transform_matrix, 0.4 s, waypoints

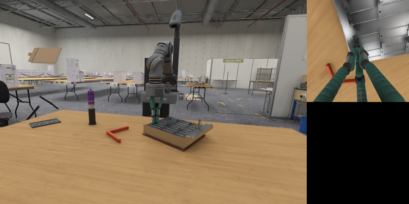R 548 105 838, 0 3 -100, 1 100 3, 10. Base. Camera 1295 235 1086, -96 -18 -19, -19 98 2
matrix: -1.000 0.013 -0.002 0.548 0.013 1.000 0.026 0.105 0.002 0.026 -1.000 0.838; gripper: 0.010
base: 0.000 0.000 0.000

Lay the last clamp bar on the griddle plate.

matrix: -1.000 0.013 -0.001 0.549 0.013 1.000 0.025 0.105 0.002 0.025 -1.000 0.838; gripper: 0.022
